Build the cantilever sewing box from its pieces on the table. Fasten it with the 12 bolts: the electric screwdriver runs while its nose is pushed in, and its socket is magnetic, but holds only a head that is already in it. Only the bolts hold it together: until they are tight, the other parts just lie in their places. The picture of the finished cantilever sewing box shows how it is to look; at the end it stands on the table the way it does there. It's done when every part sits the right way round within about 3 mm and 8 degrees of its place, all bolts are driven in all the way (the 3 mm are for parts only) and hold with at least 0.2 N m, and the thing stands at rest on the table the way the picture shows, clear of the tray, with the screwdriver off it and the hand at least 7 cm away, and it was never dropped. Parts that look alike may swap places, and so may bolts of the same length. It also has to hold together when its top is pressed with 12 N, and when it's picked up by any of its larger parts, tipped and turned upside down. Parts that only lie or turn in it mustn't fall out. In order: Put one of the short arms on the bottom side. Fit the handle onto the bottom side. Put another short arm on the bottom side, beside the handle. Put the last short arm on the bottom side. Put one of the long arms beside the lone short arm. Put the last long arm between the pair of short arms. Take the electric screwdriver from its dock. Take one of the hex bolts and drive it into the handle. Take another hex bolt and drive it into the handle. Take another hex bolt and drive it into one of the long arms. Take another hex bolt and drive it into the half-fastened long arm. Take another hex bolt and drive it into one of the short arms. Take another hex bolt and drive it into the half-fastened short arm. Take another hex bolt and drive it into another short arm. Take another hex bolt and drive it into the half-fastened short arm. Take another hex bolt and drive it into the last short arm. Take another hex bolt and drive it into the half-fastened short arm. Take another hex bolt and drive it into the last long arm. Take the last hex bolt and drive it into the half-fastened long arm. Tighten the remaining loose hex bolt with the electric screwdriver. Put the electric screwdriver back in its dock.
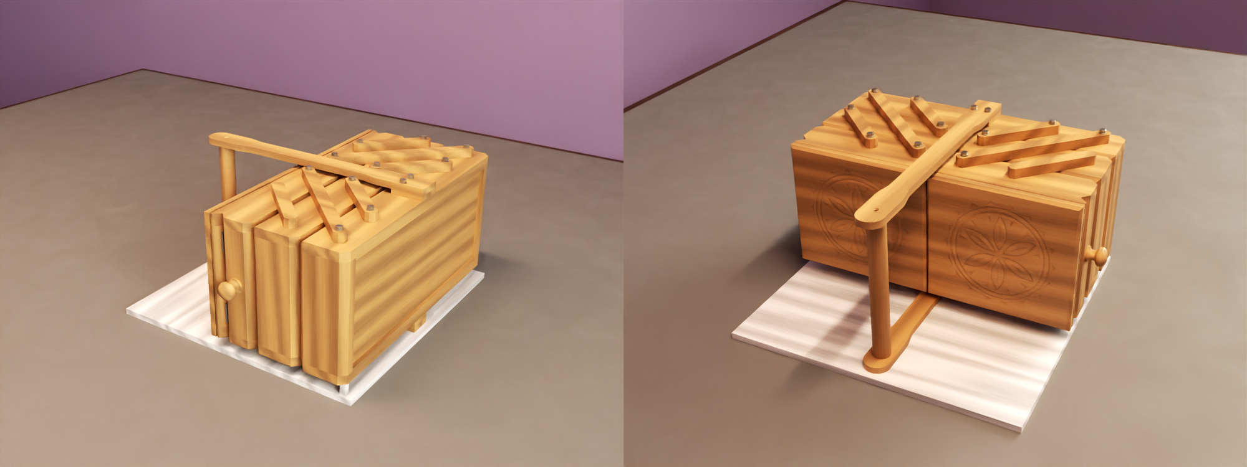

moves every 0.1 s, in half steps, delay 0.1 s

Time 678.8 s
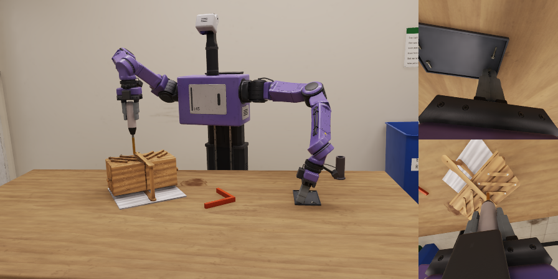C513 R415569650500600500401500515035e396507732 L579645593470595506479500402003e610551662

L504506502493500467500
L502506501492500464500
L502506501494500465500e492492493
L500504500495500472500
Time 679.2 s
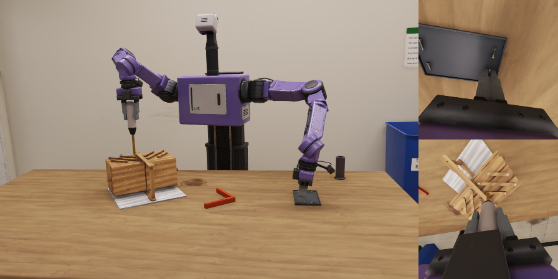C513 R415569650501600500401501515035e396507732 L580645593486599503479500402003e610549661

L500504500495500479500
hold
hold
hold
